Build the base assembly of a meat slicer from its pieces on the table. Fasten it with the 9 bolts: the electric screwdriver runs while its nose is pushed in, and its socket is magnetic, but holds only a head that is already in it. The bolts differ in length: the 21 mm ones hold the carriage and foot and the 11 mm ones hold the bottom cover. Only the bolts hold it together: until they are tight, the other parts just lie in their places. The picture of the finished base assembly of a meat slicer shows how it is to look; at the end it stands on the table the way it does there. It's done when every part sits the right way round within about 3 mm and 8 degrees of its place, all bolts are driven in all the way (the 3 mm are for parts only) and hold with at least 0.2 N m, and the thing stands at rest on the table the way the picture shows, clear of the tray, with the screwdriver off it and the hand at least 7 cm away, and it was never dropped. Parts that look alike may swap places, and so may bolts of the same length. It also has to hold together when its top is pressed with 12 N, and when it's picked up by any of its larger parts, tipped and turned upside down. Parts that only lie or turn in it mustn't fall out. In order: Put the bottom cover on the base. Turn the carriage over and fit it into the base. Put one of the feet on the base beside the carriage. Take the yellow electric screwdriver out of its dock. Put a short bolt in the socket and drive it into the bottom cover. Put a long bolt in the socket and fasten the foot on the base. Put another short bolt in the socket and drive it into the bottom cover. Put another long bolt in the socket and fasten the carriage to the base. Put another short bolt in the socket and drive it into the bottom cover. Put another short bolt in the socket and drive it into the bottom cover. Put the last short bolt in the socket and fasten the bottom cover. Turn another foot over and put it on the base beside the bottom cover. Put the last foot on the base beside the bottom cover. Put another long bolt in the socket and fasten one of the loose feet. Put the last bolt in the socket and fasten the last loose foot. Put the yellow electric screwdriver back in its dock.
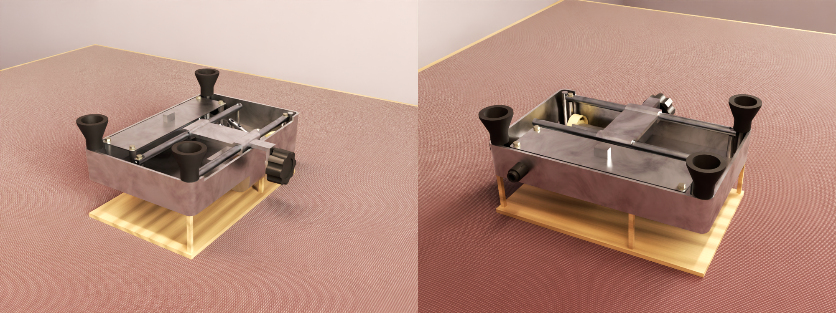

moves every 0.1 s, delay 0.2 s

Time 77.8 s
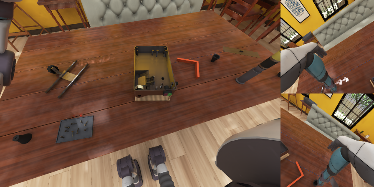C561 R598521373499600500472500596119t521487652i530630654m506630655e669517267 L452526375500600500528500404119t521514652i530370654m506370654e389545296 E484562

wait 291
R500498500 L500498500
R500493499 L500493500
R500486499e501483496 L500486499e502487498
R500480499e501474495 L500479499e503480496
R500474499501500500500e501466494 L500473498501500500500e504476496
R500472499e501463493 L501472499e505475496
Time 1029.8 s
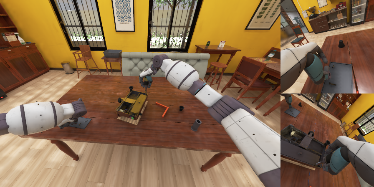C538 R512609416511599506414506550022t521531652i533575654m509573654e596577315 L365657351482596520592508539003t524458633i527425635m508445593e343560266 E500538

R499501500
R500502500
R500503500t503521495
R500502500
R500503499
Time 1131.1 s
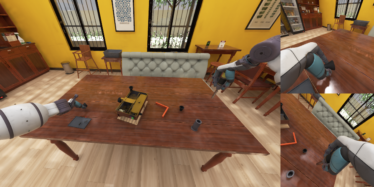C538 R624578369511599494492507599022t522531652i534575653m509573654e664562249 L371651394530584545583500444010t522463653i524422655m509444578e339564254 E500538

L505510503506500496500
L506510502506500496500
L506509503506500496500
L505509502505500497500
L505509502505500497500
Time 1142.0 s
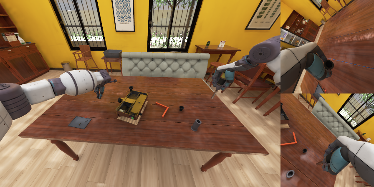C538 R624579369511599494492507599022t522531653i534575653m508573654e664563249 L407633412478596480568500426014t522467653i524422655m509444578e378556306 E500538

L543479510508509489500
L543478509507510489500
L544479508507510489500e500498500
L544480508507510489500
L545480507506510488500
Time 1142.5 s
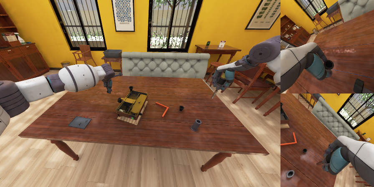C538 R624579369511599494492507599022t522531653i534575653m508573654e664562249 L430622418494600496554500416014t522467653i524422655m509444578e377553306 E500538

L544480506505510488500e502500502
L544481506505510488500
L544484505505510487500
L544489504505510487500e504506502
L544494503505511487500
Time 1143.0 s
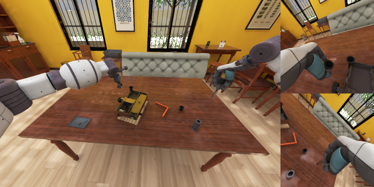C538 R624578369511599494492507599022t522531653i534575653m508573654e664562249 L457610422517598506536499407014t522467653i524422655m509444578e380553307 E500538

L546498502504511486500
L546501501503510486500e509515503
L546505501503510486500
L545509500503510486500
L545515499502511486500t500489497e514521504
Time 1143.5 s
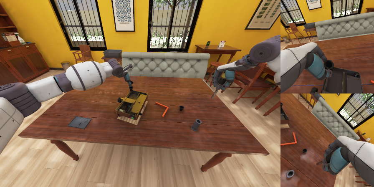C538 R624578369511599494492507599022t522531653i534575653m508573654e664562249 L479608423537593507520499402014t522467653i524422655m509444578e383557309 E500538

L544517499501510486500
L542520498501510486500
L538523497501509487500
L532524497501507489500t501489498e516522502
L526524497500506492500
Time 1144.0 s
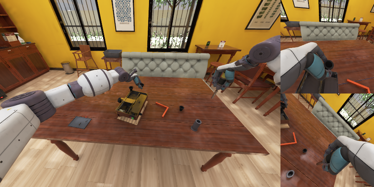C538 R624578369511599494492507599022t522531653i534575653m508573654e664562249 L505616422560580499499500400013t521467653i524422655m509444578e393571312 E500538

L517522498500504494500
L509519499
L503514500t502488497
L500509500
L499505499
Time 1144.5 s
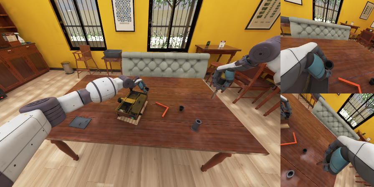C538 R624579369511599494492507599022t522531653i534575653m508573654e664562249 L514626421566575495493500400014t521467653i524422655m509444578e398577312 E500538

hold
hold
L500500500
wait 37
L500501500
L499502500499501500500
L499504501
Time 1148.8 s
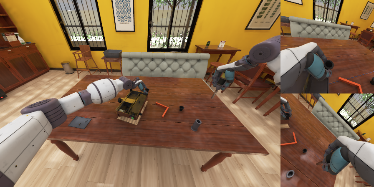C538 R624578369511599494492507599022t522531653i534575653m508573654e664562249 L514628421566575496494500400013t522467653i524422655m509444578e399579312 E500538

L499505501499500499500
L499506501499500499500
L499505500499500500500
L500503500
L500503499
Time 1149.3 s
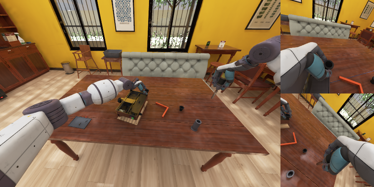C538 R624579369511599494492507599022t522531653i534575653m508573654e664562249 L513630422567574494493498400013t522467653i524422655m509444578e400580312 E500538

hold
hold
Lt501489498
hold
hold
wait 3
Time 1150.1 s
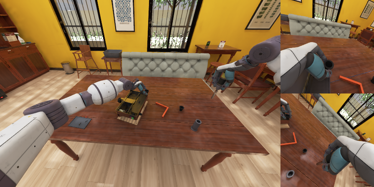C538 R624578369511599494492507599022t521531652i534575653m508573654e664562249 L513631422567574494493498400013t522467653i524422655m509444578e400580312 E500538

Rt502521494
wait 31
Lt501491498i501509498
Lt500497499i500503499
Lt500501500i500499500
hold
Lt500501500
Lt500501500i500499500
Lt500503500i500498500
Lt500506500i499491500m500501504
Lt500509500i499489500m500501507
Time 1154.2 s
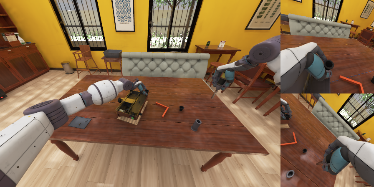C538 R624578369511599494492507599022t521531652i534575653m508573654e664562249 L513631421567574494493498400017t522469653i523420655m509444578e400580312 E500538

Lt500510500i498488500m500500507
Lt500506500m500500508
Lt500502500m499500507
Lm499501506
hold
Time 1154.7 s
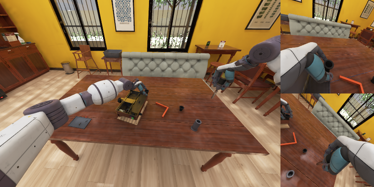C538 R624578369511599494492507599022t521531652i534575653m508573654e664562249 L513631422567574494493498400034t522480653i521406655m509445588e400580312 E500538

Lm500500502
hold
hold
hold
hold
L500500500
hold
hold
hold
hold
hold
hold
hold
hold
hold
hold
Ri497486495
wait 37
L500499500
L499497500
L496495500
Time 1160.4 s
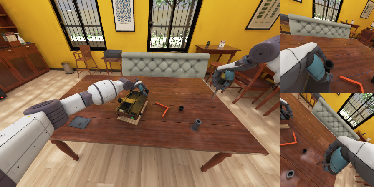C538 R624578369511599494492507599022t521531652i533575654m508573654e664562249 L513631422567574494493498400034t522479653i521405655m508446593e400580312 E500538

L493491500
L491487501
L489482501e490489500
L489480501
L492479500
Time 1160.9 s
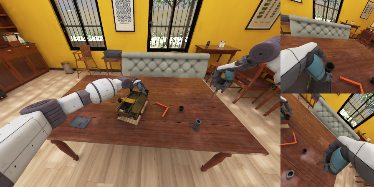C538 R624578369511599494492507599022t521531652i533575654m508573654e664562249 L511627422567574494493498400034t522479653i521405655m508446593e398579312 E500538

L500479499
L510482497500500501500
L521485495
L533490493500500502500e516491510
L540495492501500502500
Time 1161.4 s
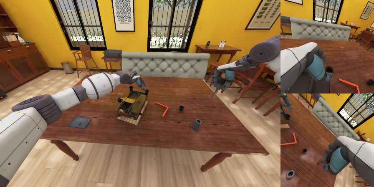C538 R624578369511599494492507599022t521531652i533575654m508573654e664562249 L511617421566575494493498400034t522479653i521405655m508446593e396574312 E500538

L545499490501500503500
L545505488500500503500e527501511
L546508486501500503500
L545512485501500503500
L545516484e530508506
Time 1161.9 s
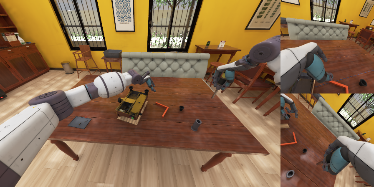C538 R624578369511599494492507599022t521531652i533575654m508573654e664562249 L534617416563578494493498400034t522479653i521405655m508446593e409572318 E500538

L544518484501500502500
L544520482501500503500
L544521481501500503500e532513503
L543520481501500502500
L542520480501500502500
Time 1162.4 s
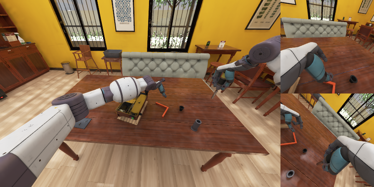C538 R624578369511599494492507599022t521531652i533575654m508573654e664562249 L558627407559581495492499400034t522479653i521405655m508446593e426578321 E500538

L541521479501500503500e534512500
L539520481
L533520484501500502500
Rt502520494 L525522487
L517519491501500501500e517508497
